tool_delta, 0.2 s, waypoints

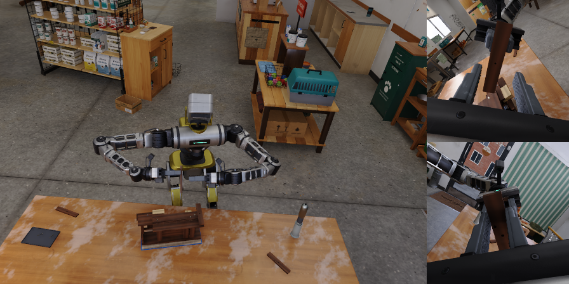R -90 1007 1122, 99 -12 -1, -10 -71 -70, 23. L -26 1024 1101, -99 13 1, 10 71 70, 46. Base. Camera 1346, 4 58 81, 100 -8 0

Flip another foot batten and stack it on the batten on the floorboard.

R500500500500500500477 L501497531 B500500500
